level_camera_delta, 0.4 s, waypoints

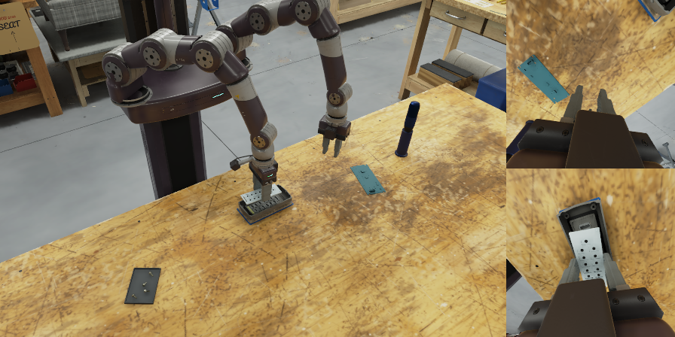R 24 935 986, -2 100 0, 45 1 -89, 46. L 263 893 1143, 0 100 0, -87 0 49, 30. Base. Camera 1767, 0 65 76, 100 0 0

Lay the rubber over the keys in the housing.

R515507506501489499490 L503502502501487499500 B500500500
